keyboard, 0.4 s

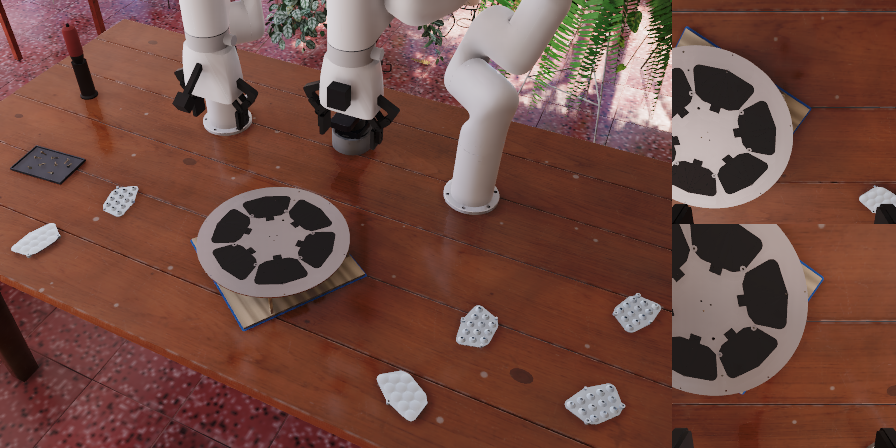R -220 717 1019, 0 100 0, -90 0 44, 89. L 21 689 924, 0 100 0, 90 0 -44, 89. Camera 1015, 0 70 71, 100 0 0

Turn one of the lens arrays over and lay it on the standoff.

R> a7 f5 w2 e4 x11
